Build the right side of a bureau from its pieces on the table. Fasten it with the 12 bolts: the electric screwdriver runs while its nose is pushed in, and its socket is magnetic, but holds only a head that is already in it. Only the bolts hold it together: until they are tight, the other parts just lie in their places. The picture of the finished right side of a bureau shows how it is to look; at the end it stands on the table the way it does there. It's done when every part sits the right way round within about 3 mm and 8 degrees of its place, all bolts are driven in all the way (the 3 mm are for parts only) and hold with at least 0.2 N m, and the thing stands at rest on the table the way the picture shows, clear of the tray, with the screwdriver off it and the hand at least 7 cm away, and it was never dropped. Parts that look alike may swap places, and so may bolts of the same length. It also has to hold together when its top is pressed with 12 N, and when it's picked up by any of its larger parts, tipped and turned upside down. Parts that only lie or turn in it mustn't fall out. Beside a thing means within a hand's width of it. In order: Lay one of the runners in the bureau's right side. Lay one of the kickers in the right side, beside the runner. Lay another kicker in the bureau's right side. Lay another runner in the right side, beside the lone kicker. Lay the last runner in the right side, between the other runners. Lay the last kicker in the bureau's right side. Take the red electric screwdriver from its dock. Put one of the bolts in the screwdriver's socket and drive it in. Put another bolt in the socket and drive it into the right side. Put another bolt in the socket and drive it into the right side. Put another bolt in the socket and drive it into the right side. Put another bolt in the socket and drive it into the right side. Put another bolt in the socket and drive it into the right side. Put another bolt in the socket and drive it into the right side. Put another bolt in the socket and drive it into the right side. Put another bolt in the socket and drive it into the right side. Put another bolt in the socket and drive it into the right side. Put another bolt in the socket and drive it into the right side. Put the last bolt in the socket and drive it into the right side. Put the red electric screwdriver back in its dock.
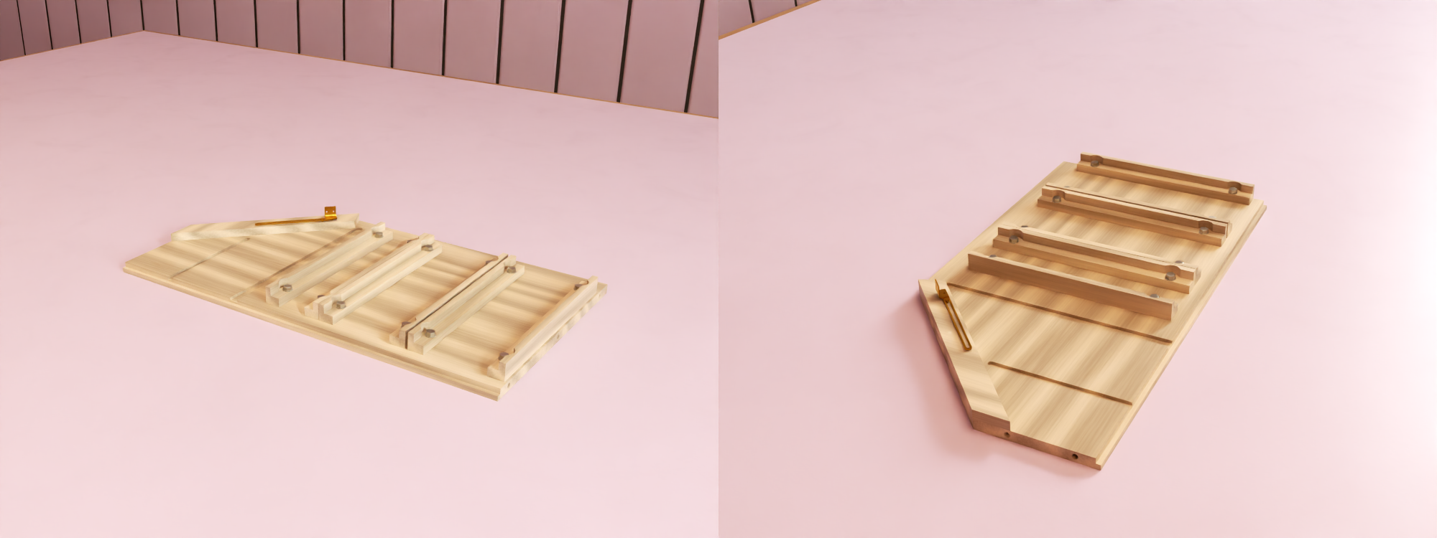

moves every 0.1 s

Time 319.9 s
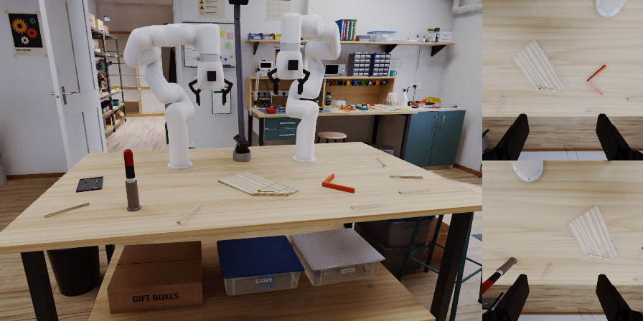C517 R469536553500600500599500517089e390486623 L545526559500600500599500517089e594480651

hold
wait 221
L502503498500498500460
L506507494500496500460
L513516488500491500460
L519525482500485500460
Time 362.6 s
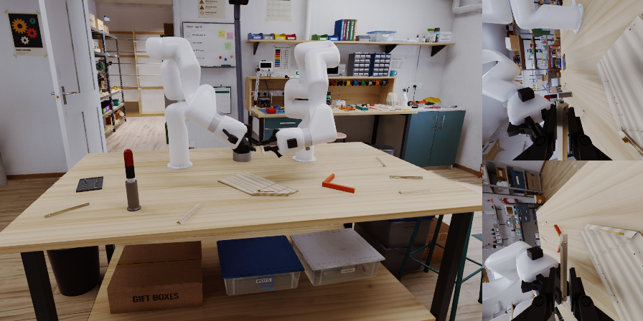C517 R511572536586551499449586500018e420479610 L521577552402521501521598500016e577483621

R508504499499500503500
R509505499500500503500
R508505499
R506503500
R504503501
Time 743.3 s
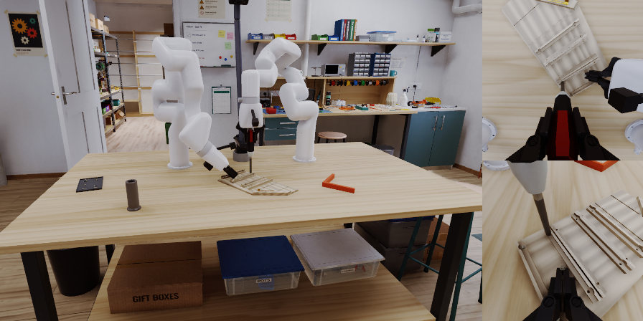C517 R490614568570570512516500401002e429480606 L509577578501600500401501483028e552492672

hold
hold
hold
hold
L501503501
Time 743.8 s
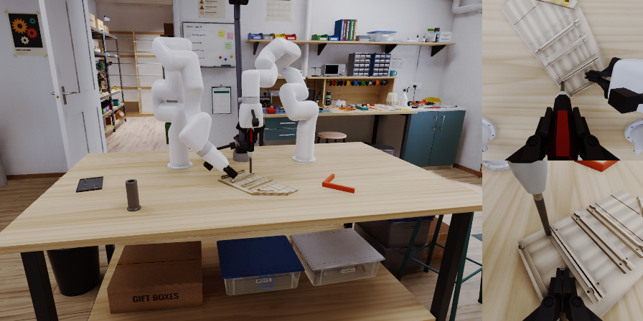C517 R490614568570570512516500401002e429480606 L509577578501600500401501483028e552492672

L501502501
L501500501
L501499501
L501499501
hold
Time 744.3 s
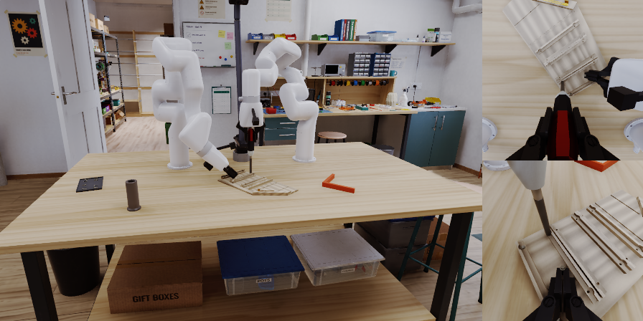C517 R490614568570570512516500401002e429480606 L509576578501600500401501483028e553492673

hold
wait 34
L500499500
L500497501
L500491500
L499481500
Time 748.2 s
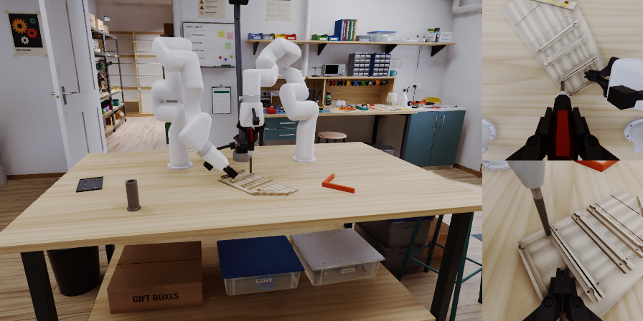C517 R490614568570570512516500401002e429480606 L509575579500600499401500483028e553492674

R500501501 L495473496
R500498501 L488470489
R498493497501500498500 L481469481
R494486490501500492500 L473470475e491493468
R487481482503500485500 L466471470
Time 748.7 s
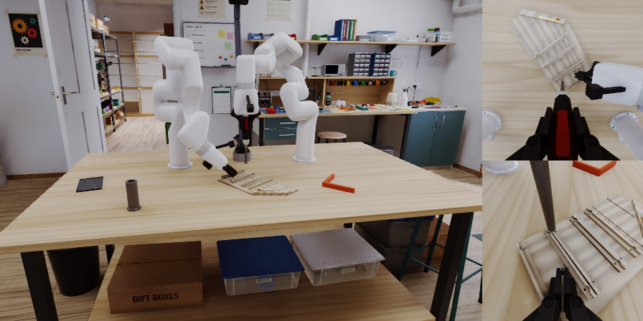C517 R489611567573567512516500401002e430480609 L501560571501600500401501483028e552489665

R481479477505499477500 L465474467
R476478471506499470500e444514440 L465474465e478506459
R474478468506500467500 L464474466
R478482472505500471500 L469481472
R486485478504500477500 L478491478
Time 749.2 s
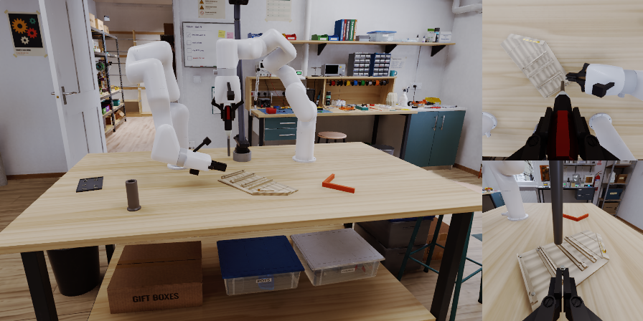C517 R478600553596525515516500401002e405488586 L483547555501600500401501483028e540493644

R495489487503499485500 L486499486500500501500
R501493495502499492500 L493504493
R503497499 L498504497
R503499501
hold
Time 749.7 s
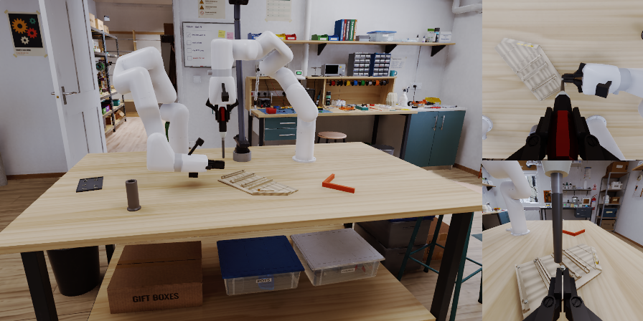C517 R478596550598510517517500401002e397494580 L479549551501600500401501483028e536496640

hold
R500500500
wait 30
L500500500
L500501499
L501502498
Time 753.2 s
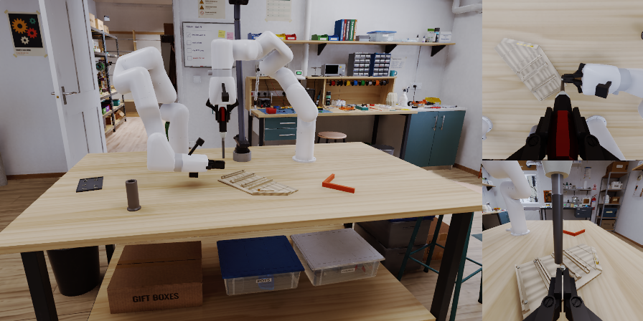C517 R478596550598510517517500401002e397493580 L480549551501600500401501483028e536496640

L501503497
L501503497
L501503498
L501503499
L501502499
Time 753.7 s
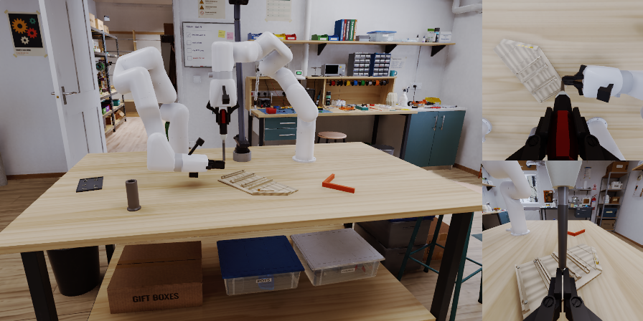C517 R478596550598510517517500401002e397493580 L480551550500600500401500483028e536497640

L500500499
L501499499
L502500500
R500499500 L501500502
L499500502
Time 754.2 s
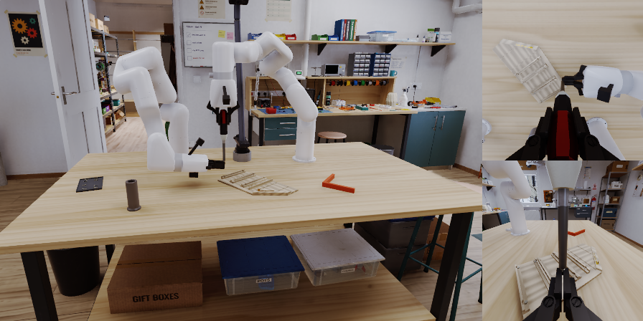C517 R478596550598510517517500401002e397493580 L480551550500600500401500483028e536496640

L498500501
L498501500
hold
L500501500
L500503500
L501505500
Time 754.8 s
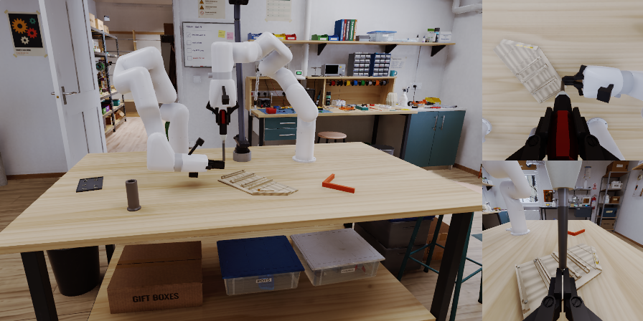C517 R478596550598511517517500401002e398493580 L480551550501600500401501483028e536497640

L500507500
L500507499
L500506500
R501499500500500499500 L500503500
L500500501
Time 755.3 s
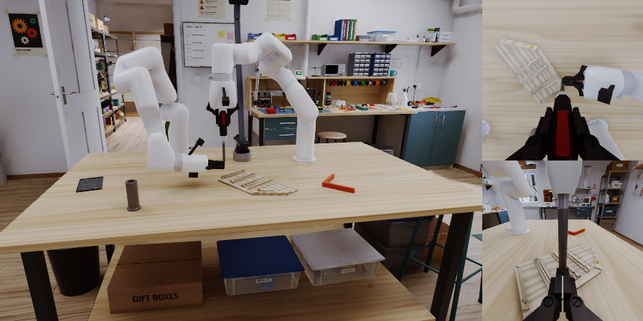C517 R478597550598511517517500401002e397493580 L480552550501600500401501483028e535497640

R500498500 L500498501
L500497501
L500499500
R500500500
hold
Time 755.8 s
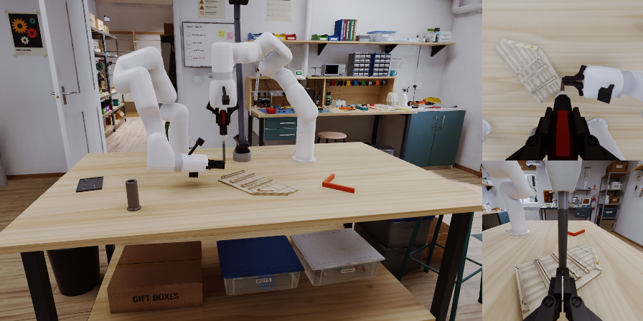C517 R478596550598510517517500401002e397493580 L480552550501600500401501483028e536497640

hold
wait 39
R500500500500500500514
R500500500500500500503
hold
hold
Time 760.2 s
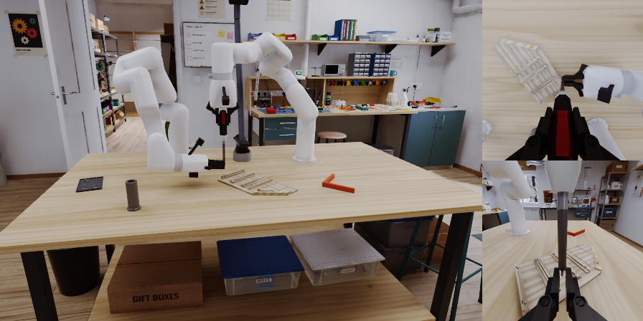C517 R478596550598510517517500401008e397493580 L480552550501600500401501483028e536497640

R498501500e502500499
R492501499
R485501498 L501500501
R475502498499500503500 L504504505
R465503500498500506500 L508510510
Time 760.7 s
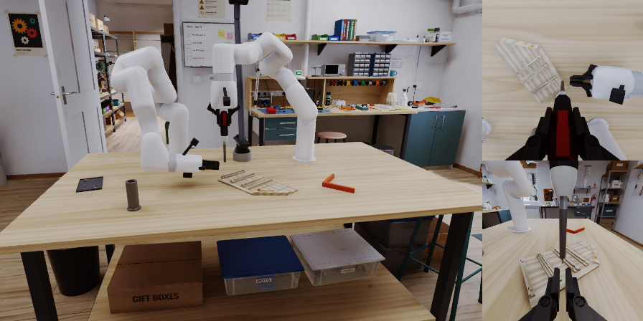C517 R470597549598513516517500401008e396493582 L481553551500600500401500483028e536496641

R455504501497500510500 L513519516
R450504504496499514500e505484529 L517526520
R447505505496499516500 L515528519
R446506506496499517500 L511525514
R447506506495499517500 L505518507
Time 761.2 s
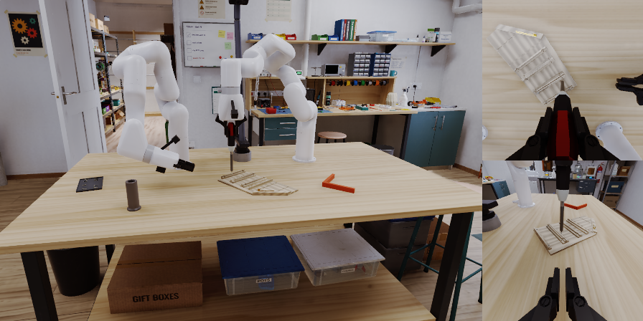C517 R443600552591539515517497402008e400485595 L488567559500600500401500483028e541493651

R446505504495498518500 L502511502
R446505504496498518500
R445505504496498518500
R444505506495498517500
R445505506495498517500
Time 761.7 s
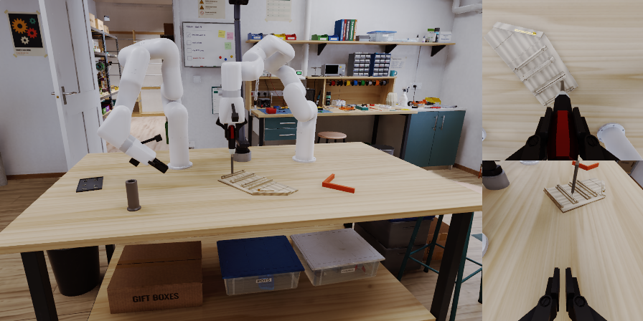C517 R414602555574566512521494402008e408481604 L488569560501600500401501483028e541493651

R444505507496499518500
R443506507496498518500
R445506506496498518500
R445506504496498518500
R446505503496498518500
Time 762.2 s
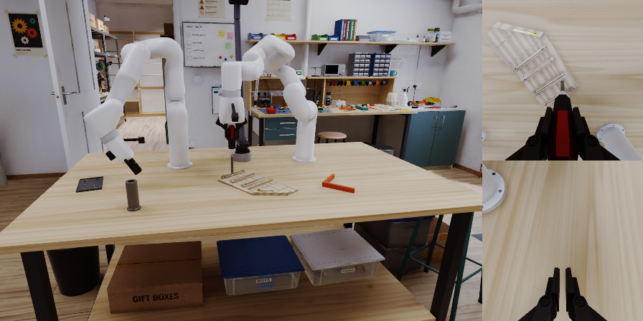C517 R385605558549587507525494403008e411480608 L488568560500600500401500483028e541493651

R445504504496498518500
R443504504496498518500
R444505504497498518500
R444506504497498518500
R446505503496498518500
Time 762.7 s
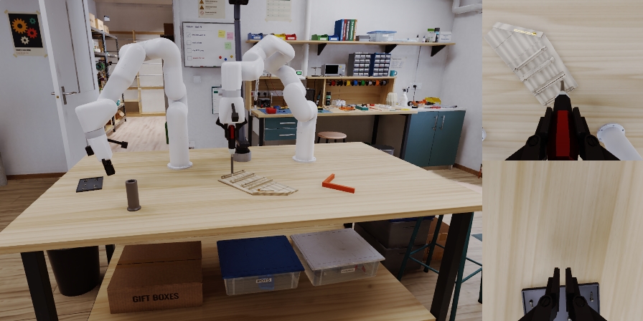C517 R355608561520598503529497404008e408480609 L488568560500600500401500483028e541493651

R448505504497498518500
R451504504497498516500
R463504503497499512500
R476502501498499509500
R490502499
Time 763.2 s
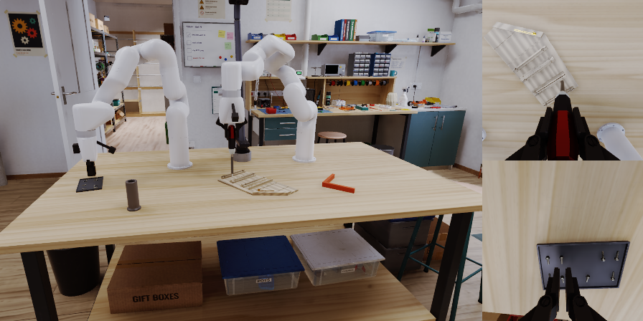C517 R336609563498600499533500405008e401482610 L488569560500600500401501483028e541493651

hold
hold
hold
R500500500
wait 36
R500501500 L500500500
R500504500500499500500 L500502499
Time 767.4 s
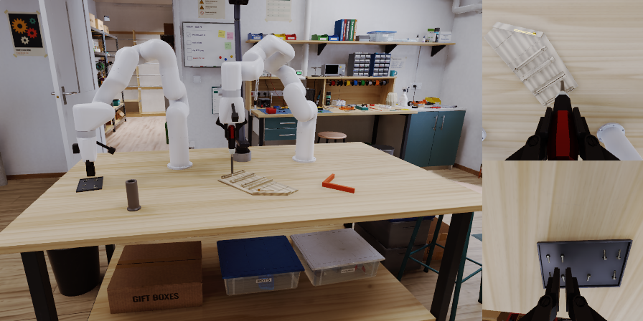C517 R336610563498600499532500405008e401482610 L488569560500600500401500483028e541493651

R500509500500498500500 L500504498
R500512500500498500500e486504504 L500505497
R500513500500498500500 L500505497
R500509500 L500504499
R500506500500500500503 L500504501
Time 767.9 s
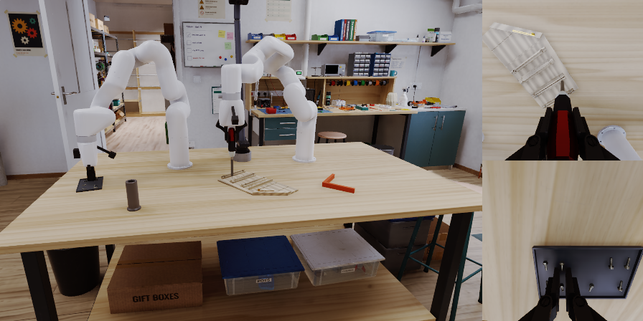C517 R336615563498600499536500407008e395484611 L488571558501600500401501483028e539494651

R500503501500500500503 L500503501
R500502500500500500503 L499502500
R500501500500500500503 L499501499
R500501500500500500496 L499500499
L500499499
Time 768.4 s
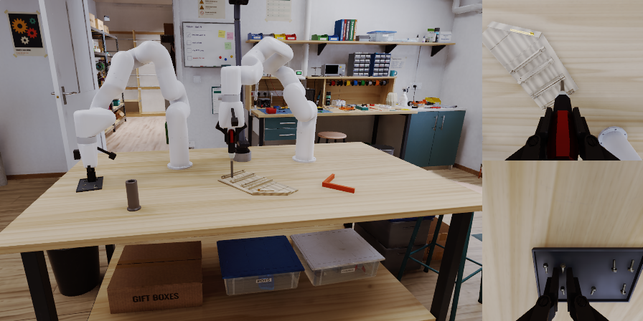C517 R336616563498600499535500406011e394484611 L488573559501600500401501483028e539494651

L501499500
R502501501500500500490
R503500502 L500499501
R503501502500500500497 L499500501
L499500500
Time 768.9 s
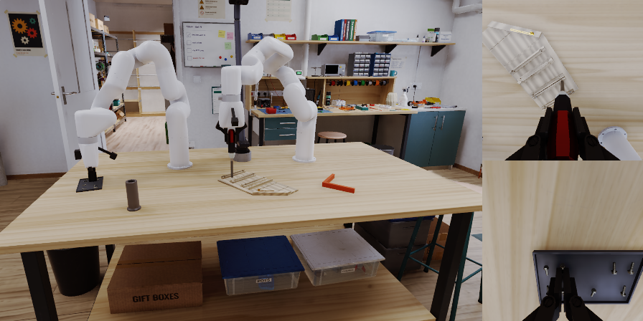C517 R337616563498600499535500406002e395484612 L488573559500600500401500483028e539494651

hold
L500499498
L501499499
L502499501
L500499502
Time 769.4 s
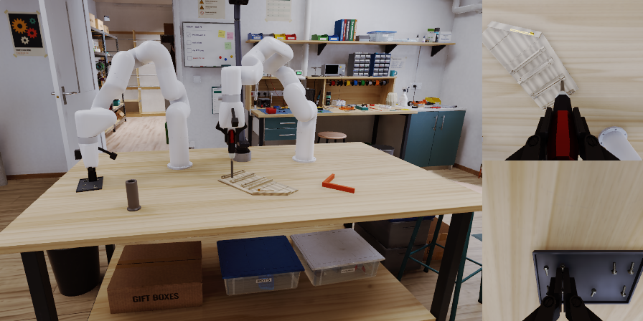C517 R337616563498600499535500406002e395484612 L488573559500600500401500483028e539494651

hold
L499500500
L499501499
hold
hold
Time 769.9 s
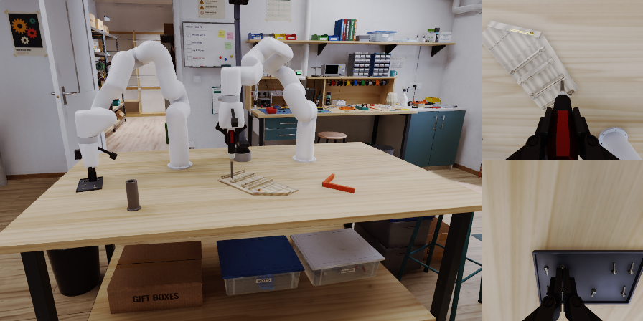C517 R337616563498600499535500406002e395484612 L488573559501600500401501483028e539495651

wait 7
L500499500
hold
hold
hold
hold
hold
R501499500 L500501500
R501496500 L500502500
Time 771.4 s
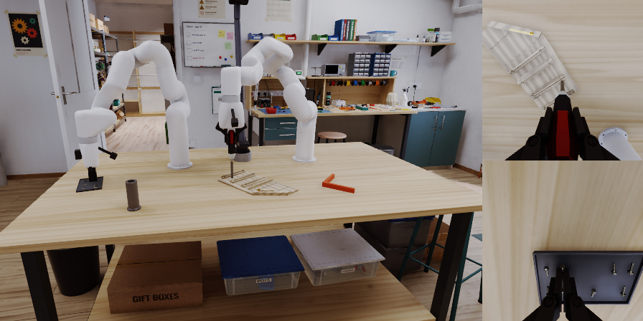C517 R337616563498600499535500406002e395484612 L488574559501600500401501483028e539494651

R501489499 L500504500
R502482498 L500505500
R512479495500500497500 L500505500
R523480492501501495500 L500506500
R536484485501501493500 L500507501
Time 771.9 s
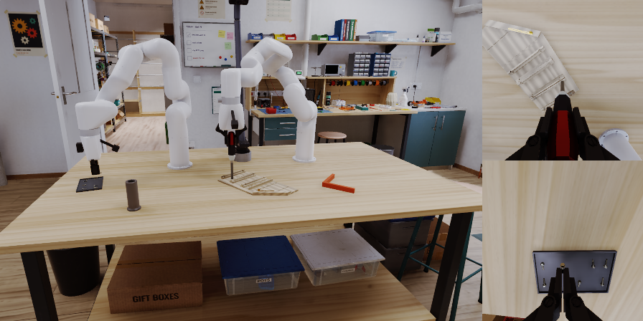C517 R344607561502600500535499406002e405481611 L488575558501600501401501483028e538495650

R545488481502502491500
R548491479502502490500 L501505501
R550491477502502490500
R551490477502502489500 L501506501
R551489478503502489500 L500506501
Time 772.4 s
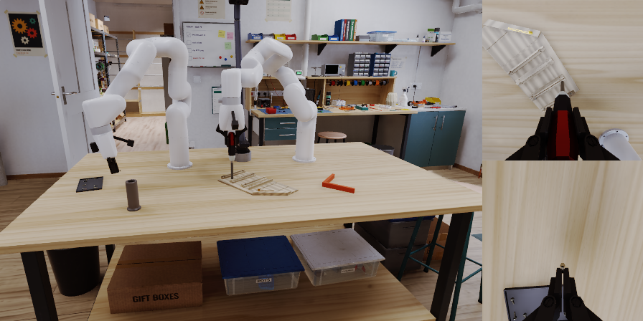C517 R369602549520598503531496405002e418479607 L488576558500600501401501483028e538495650

R550490480503502490500
R552490479502501489500
R550492481502502489500
R551492481502502489500e501500501
R552493482502502490500
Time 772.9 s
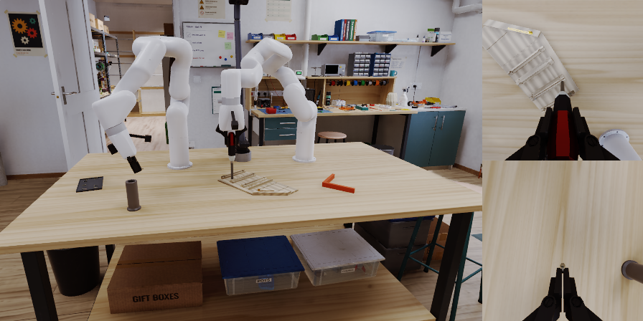C517 R396597539537593506527495404002e425480607 L488576558501600501401501483028e538495650

R549494486503502490500
R551497495503501489500 L500505501
R550500505502502489500
R552504513502502490500e518501506 L500506501
R551505516503502490500
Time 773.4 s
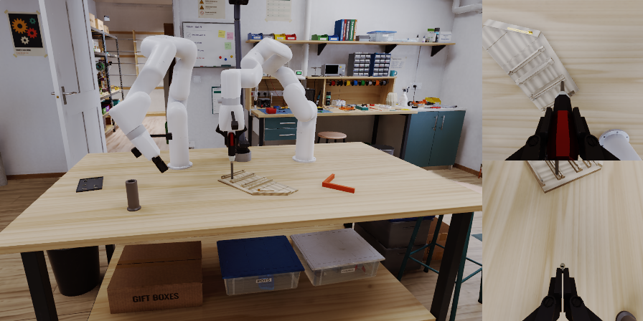C517 R423597540553584509523496403002e431480608 L488576558501600501401501483028e538495650

R551507518503502489500
R551509518503502490500
R551509519503502490500
R552508521503502490500
R549508519502502490500e501500505
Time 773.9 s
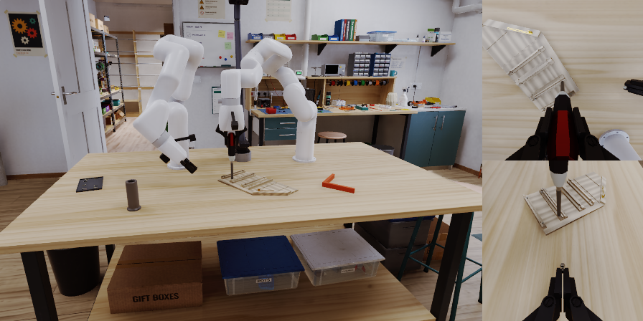C517 R451601550567573512520498402002e438481612 L488576558501600501401501483028e538495650

R548509518502501490500
R549508517503502489500 L501506501
R552506517503502489500
R544508515503502491500
R536511514502501493500 L500505501
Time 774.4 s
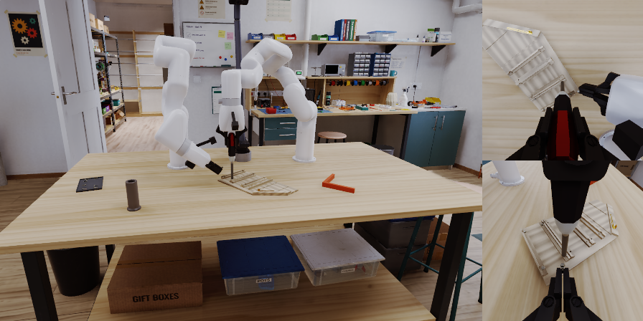C517 R475605558579560514517500401002e431480609 L488576558500600501401501483028e538495650

R524515509501501496500e440505463
R513518505500501498500
R504517501
R501514501500500500500
R500509500 L500506501
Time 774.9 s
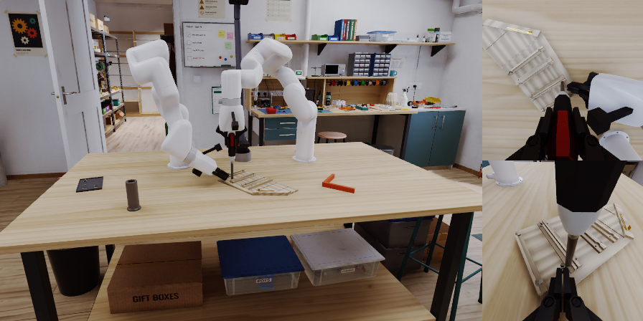C517 R480613560581557514517500401002e405486591 L488576558500600501401501483028e538495650

R500506501
R500503500
R500503500 L500505500
hold
hold
